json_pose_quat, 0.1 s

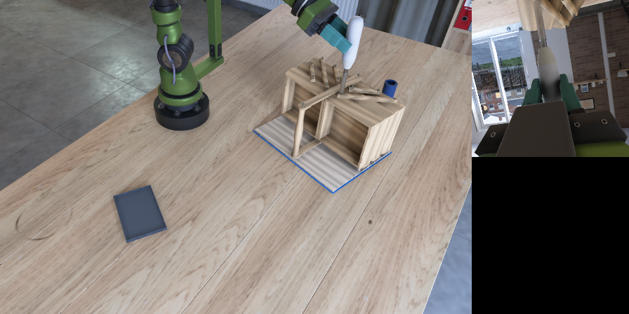R 431 133 1078, 90 -1 -43, 2 100 0, 33. Camera 708 -728 1533, -41 59 -69, 82 57 1
{"arm": {"position": [0.431, 0.133, 1.078], "rotation": [0.536, 0.007, 0.844, -0.003], "gripper": 0.033}}

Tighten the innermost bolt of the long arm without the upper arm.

{"arm": {"position": [0.431, 0.134, 1.076], "rotation": [0.535, 0.007, 0.845, -0.003], "gripper": 0.000}}
